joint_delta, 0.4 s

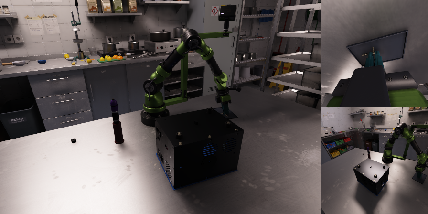R joints -37 37 40 115 -60 35 -145, 151 406 19, 9 23 -97, -93 37 0, 7. Camera 886 -369 524, -83 38 -42, 43 90 -3

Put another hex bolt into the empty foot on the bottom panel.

R507460504492518579478497
